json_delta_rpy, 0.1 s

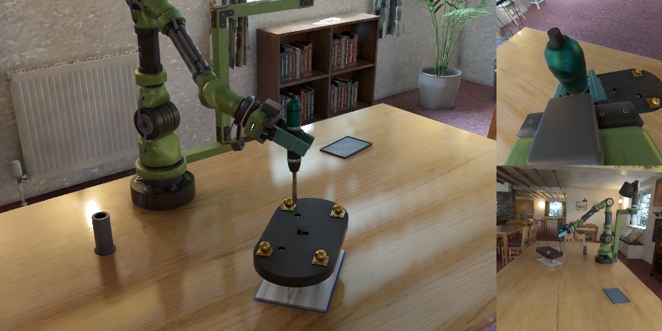R 413 131 248, 75 52 -42, 58 -81 3, 35. Camera 1268 -612 718, -74 52 -42, 58 81 -2

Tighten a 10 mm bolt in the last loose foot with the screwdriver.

{"arm": {"position": {"x": -2.2, "y": -0.1, "z": -0.4}, "rotation": {"roll": -0.1, "pitch": -0.8, "yaw": 0.0}, "grip": 0.00}}
